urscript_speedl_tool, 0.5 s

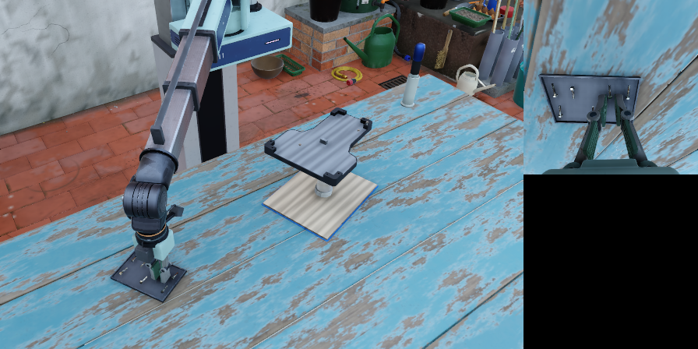R -232 860 661, -1 100 -2, 93 0 -38, 12. Base. Camera 878, 0 65 76, 100 0 0

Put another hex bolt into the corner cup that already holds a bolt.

speedl(in_tool([0.005, -0.002, 0.000, 0.00, 0.00, 0.00]), a=5)
rq_move(222)
set_base([0.000, 0.000, 0.000])
